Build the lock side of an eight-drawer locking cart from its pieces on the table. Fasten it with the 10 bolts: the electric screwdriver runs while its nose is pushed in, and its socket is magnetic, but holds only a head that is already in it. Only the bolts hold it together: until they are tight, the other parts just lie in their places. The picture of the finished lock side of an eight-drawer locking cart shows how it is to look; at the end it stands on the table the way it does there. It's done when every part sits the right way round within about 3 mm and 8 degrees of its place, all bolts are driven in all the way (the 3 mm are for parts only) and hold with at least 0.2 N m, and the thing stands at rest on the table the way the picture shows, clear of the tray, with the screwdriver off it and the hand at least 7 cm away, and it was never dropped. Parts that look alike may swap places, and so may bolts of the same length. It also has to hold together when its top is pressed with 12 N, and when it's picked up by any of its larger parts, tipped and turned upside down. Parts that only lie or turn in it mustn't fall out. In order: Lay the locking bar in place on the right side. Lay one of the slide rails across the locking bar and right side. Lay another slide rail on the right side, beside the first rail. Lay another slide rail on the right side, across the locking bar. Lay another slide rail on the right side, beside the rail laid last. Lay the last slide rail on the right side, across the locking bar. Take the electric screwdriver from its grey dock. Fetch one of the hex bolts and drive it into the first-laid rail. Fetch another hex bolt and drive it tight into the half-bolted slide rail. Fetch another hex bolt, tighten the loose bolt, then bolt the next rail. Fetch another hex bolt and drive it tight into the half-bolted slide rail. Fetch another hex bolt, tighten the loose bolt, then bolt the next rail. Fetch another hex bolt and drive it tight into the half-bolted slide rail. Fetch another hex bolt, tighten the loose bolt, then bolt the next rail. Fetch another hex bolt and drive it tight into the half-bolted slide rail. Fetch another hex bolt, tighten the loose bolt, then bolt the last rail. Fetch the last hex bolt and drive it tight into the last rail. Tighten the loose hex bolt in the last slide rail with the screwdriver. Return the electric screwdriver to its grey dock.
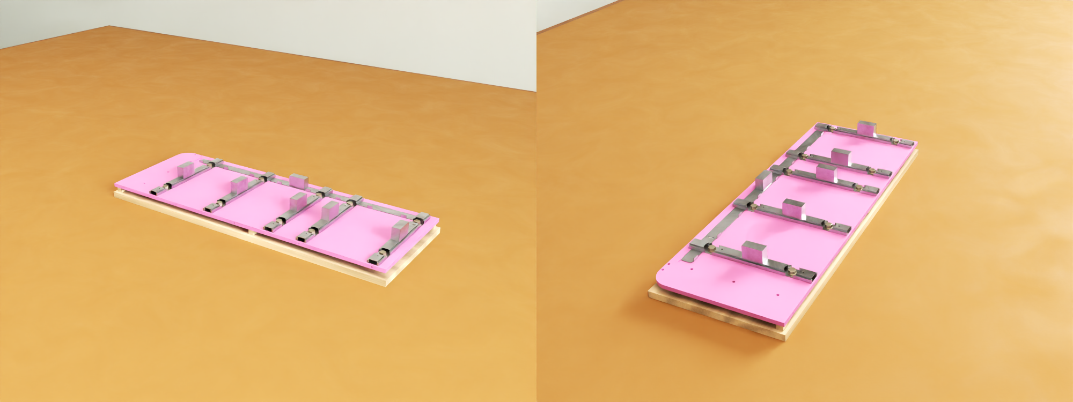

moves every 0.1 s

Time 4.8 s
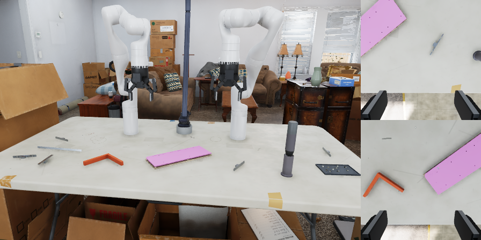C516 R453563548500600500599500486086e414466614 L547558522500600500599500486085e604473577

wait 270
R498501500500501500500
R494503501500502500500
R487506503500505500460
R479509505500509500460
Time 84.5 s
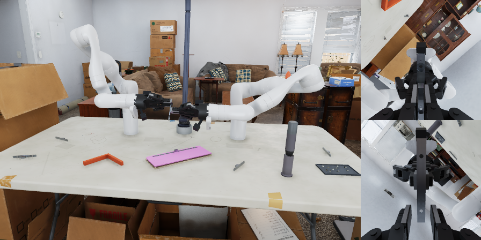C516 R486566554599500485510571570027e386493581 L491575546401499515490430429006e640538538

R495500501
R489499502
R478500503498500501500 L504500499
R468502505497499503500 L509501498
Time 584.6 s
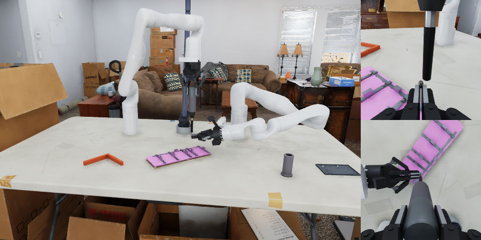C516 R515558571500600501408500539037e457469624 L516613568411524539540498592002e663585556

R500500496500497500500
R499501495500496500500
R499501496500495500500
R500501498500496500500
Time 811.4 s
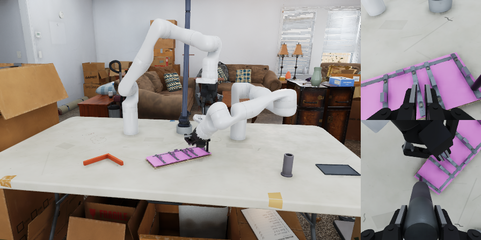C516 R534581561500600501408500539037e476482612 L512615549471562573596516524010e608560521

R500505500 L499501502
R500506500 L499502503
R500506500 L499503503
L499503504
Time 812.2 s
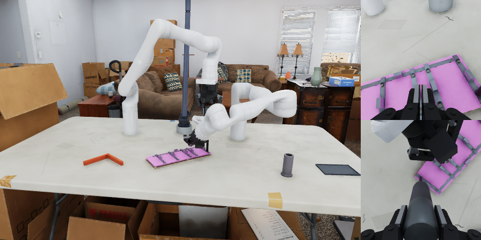C516 R534581561500600501408500539037e477482612 L511617552471562573596516524002e608561521

L497507507
L496507508
L496507509
L496507508
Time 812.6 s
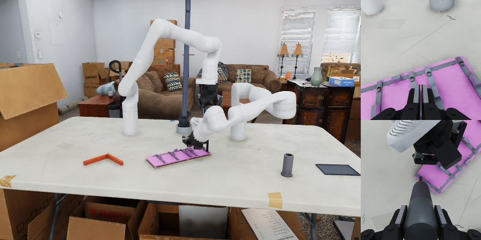C516 R534582561500600500408500539037e477482612 L510620556471562573596516524002e607563521

L497507507
R500505501 L498506506
L498506506
L498505505
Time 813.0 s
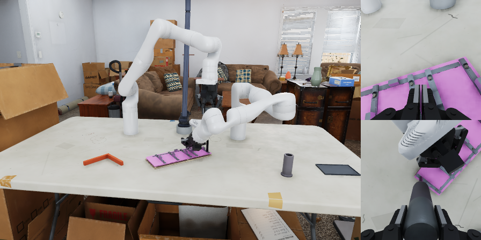C516 R534582561500600500408500539037e477482612 L509623559471562573596516524002e607564521

L498505504
L499504503
R500505501 L499504503
L499504503
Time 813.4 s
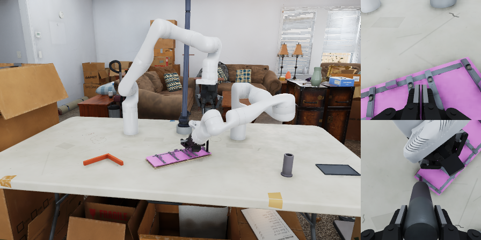C516 R534582561500600500408500539037e477482612 L508625560471562573596516524002e607565521

L499504502
L499503501
L500503500
R500505501 L500503500
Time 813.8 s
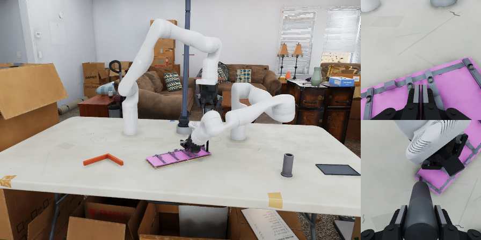C516 R534582561500600500408500539037e477482612 L508626561471562573596516524002e606566521

L500502500
L500503500
L500504500
hold
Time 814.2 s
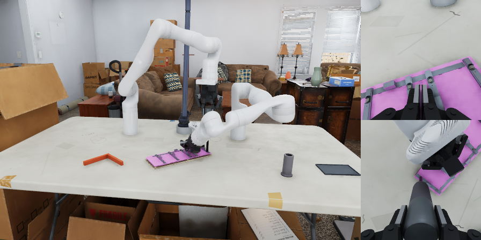C516 R534582562500600500408500538037e477482612 L508627561471561574596516524002e607567521

L500505499
L500506499
hold
L500507499
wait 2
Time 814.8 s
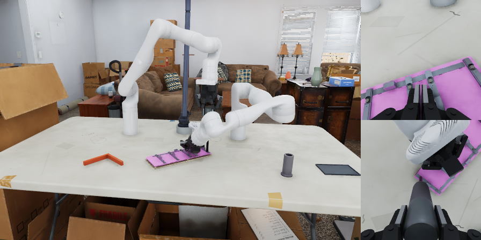C516 R534582561500600500408500539037e477482612 L508627561471561574596517524002e607567521

hold
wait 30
R500501500
R500497500
R500493500
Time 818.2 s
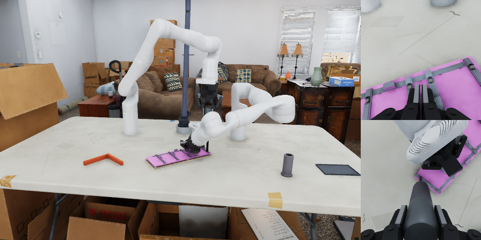C516 R534581561500600501408500539037e477482612 L508627561471561574596517524002e607567521

R500488501
R499480504
R496475511
R488484522
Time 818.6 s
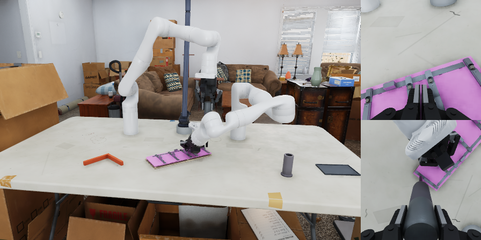C516 R534575563500600501408500539037e474480614 L508627561471561574596517524002e607567521

R480495533
R481502532
R486506525
R492509514
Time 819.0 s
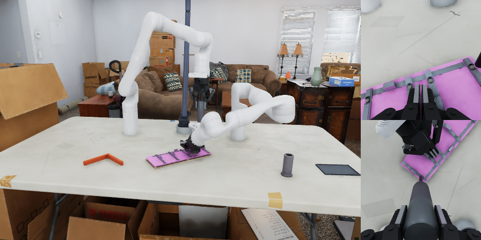C516 R527576576501600500408500539037e467473622 L508627561471561574596517524002e607567521

R496508506
R499504500
hold
hold
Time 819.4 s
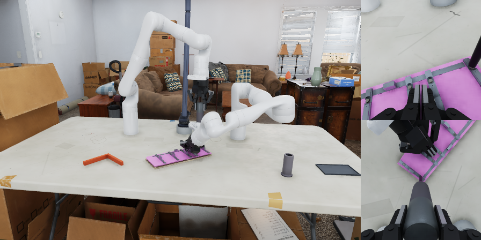C516 R526579577500600501408500539037e466473623 L508627561471561574596517524002e607567521

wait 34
R501499500
R501500501
R501501501
R500502500
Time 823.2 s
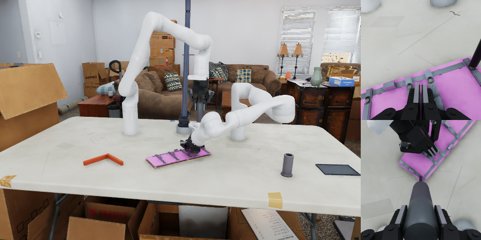C516 R526579577500600501408500539037e467473623 L508627561471561574596517524002e607567521

R500502500
R500502500
R500501500
hold
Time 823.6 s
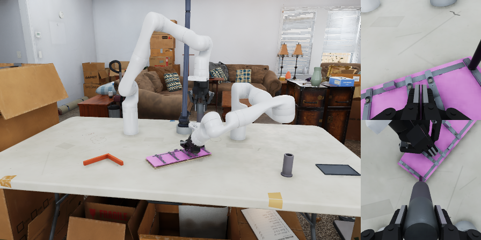C516 R526580577500600501408500539037e467473623 L508627561471561574596517524002e607567521

hold
hold
hold
hold
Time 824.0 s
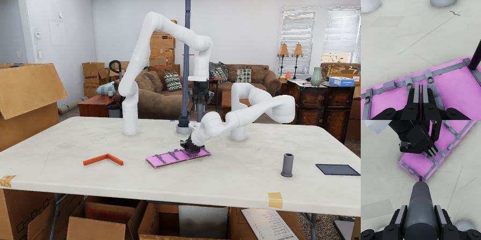C516 R526580577500600501408500539037e467473623 L508627561471561574596517524002e607567521

hold
hold
hold
hold
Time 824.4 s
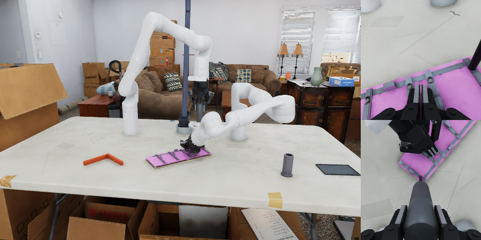C516 R526580577500600501408500539037e467473623 L508627561471561574596517524002e607567521

hold
hold
hold
hold
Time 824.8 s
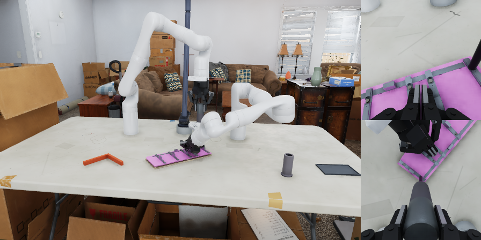C516 R526580577500600501408500539037e467473623 L508627561471561574596517524002e607567521

hold
hold
hold
hold
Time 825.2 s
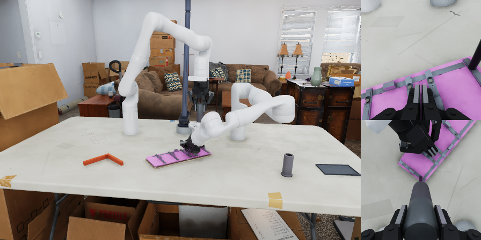C516 R526580577500600501408500539037e467473623 L508627561471561574596517524002e607567521

hold
hold
hold
hold
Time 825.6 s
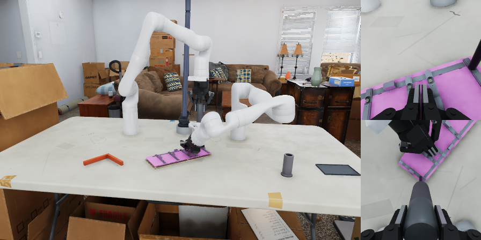C516 R526580577500600501408500539037e467473623 L508627561471561574596517524002e607567521

hold
hold
hold
hold
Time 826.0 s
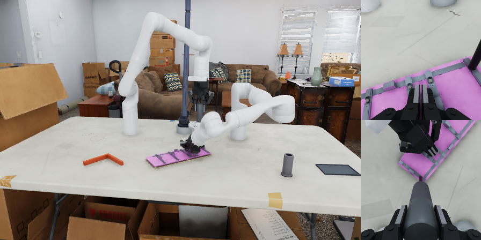C516 R526580577500600501408500539037e467473623 L508627561471561574596517524002e607567521

hold
hold
hold
hold
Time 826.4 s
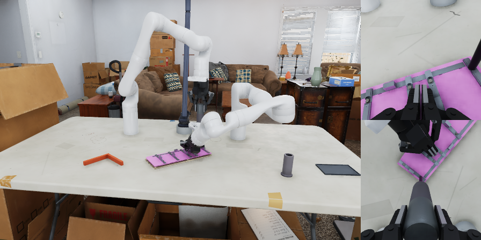C516 R526581577500600501408500539037e467473623 L508627561471561574596517524002e607567521

hold
R500500500
R500502500
R500503500
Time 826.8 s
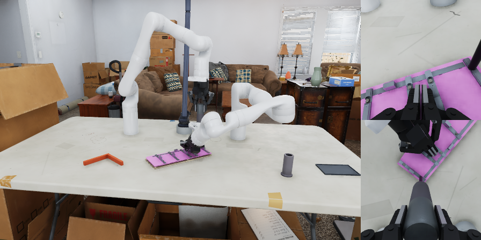C516 R526581577500600501408500539037e467473622 L508627561471561574596517524002e607567521

R500505500
R500506500
R500506500e504501502
hold
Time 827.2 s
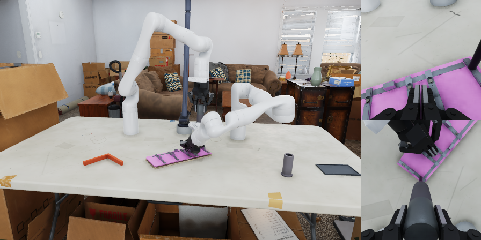C516 R526581577500600501408500539037e468474623 L508627561471561574596517524002e607567521

hold
hold
hold
R500505501
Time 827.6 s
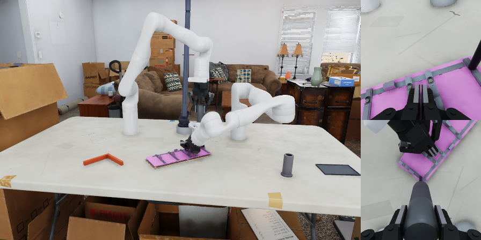C516 R526581577500600501408499539037e468474623 L508627561471561574596517524002e607567521

hold
hold
hold
hold
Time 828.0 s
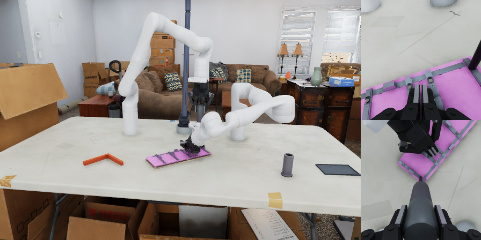C516 R526582577500600501408499539037e468474623 L508627561471561574596517524002e607567521

R500505501
hold
R500505501
hold
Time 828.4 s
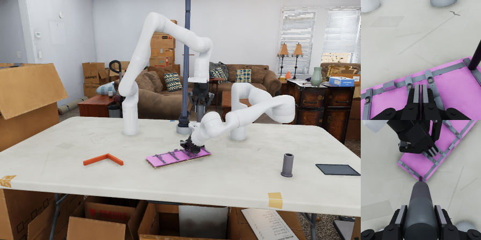C516 R526582577500600501408500539037e468474623 L508627561471561574596517524002e607567521

hold
R499505501
hold
hold
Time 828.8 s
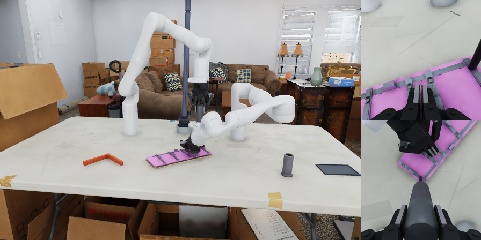C516 R526582577500600500408500539037e468474623 L508627561471561574596517524002e607567521

hold
hold
hold
hold
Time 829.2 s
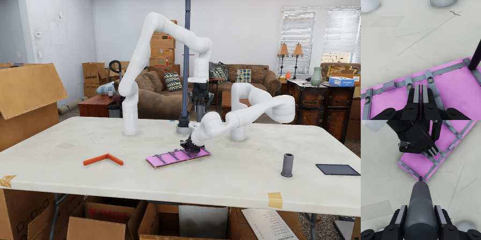C516 R526582577500600501408500539037e468474623 L508627561471561574596517524002e607567521

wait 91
R500503501
R500500500
R501495500
R500489500
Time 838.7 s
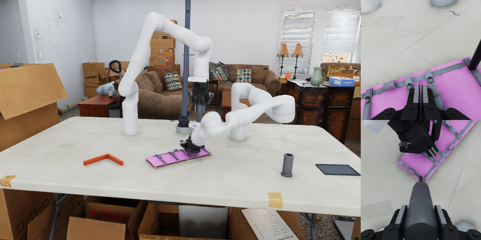C516 R526581577500600501408500539037e468474623 L508627561471561574596517524002e607567521

R500480501 L501506499
R500468501 L500504499e499505500
R500464499500501500500 L500501499
R497461496500504500500 L500497499
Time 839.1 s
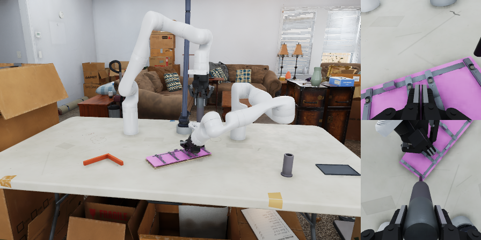C516 R526571577500600501408500539037e465472625 L508627561471561574596516524002e607568521

R491466491500508500500 L501493497
R483479483500514500500 L503491493
R478493478500519500500 L506490487
R476500477500522500500 L510486479500498500500
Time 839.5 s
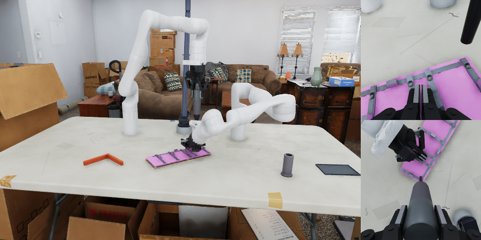C516 R520562571500600501417500556037e462471624 L509624558471562573596516524002e607565521

R475500477500522500500 L514479471501496500500
R475500476500521500500 L519471466501492500500
R475500476500521500500 L522464466501489501500
R475499476499521500500 L525460468502485501500
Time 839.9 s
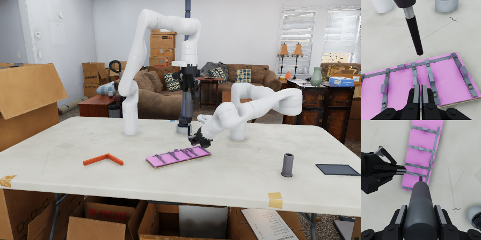C516 R509562561501600501438500579037e460470622 L516612545463561570592516534002e616558524

R474498475499522500500 L526459473503482502540e545484519
R474498476500522500500 L526457475505480502540
R476499479500520500500 L522456479507479503540
R479500481500518500500 L513455483509477505540
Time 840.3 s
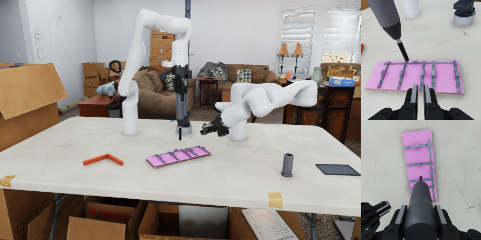C516 R498562551501600500465500594037e458470619 L526594534443555561579515560019e635551532

R483500483500516501500 L500458489511477506540
R487499486500513501500 L483465498513478507522e529505519
R490499490500509500500 L468473506514480508500e520517512
R492498493500506500500 L461482511513483508500
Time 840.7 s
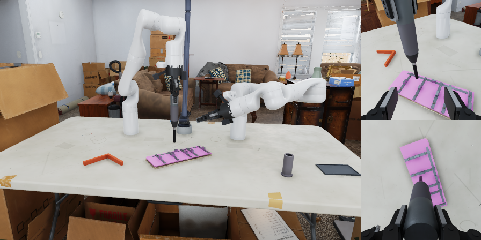C516 R493563545500600500483500599037e458471616 L522580532424542549558510581062e647552540

R495499495500504500500 L460488513512486508500
L463492514510490506500
L469495512507493505500
L477497510503496503500
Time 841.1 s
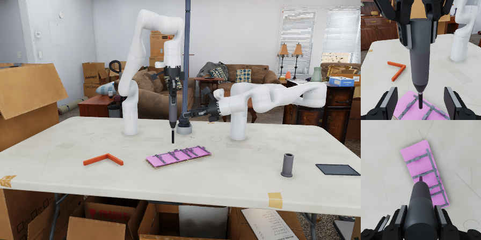C516 R491563543501600500488500599037e459472616 L506575538412527540541500591062e647556539

L485501507
L492501504
hold
R500498500
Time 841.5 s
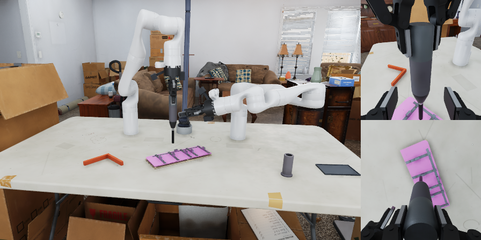C516 R491563544501600500488500599037e459472616 L502575539412526539540500592062e646556538

hold
hold
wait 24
L497501501
L494502503
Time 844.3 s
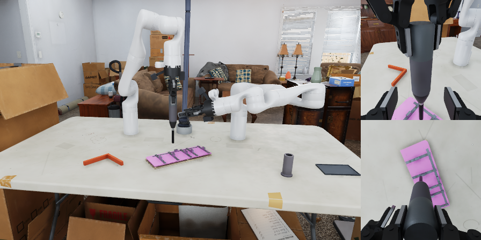C516 R491563544501600500488500599037e458472616 L501575540411526539540500592062e645556538

L488505506
L483507507
L479508509
L478508509
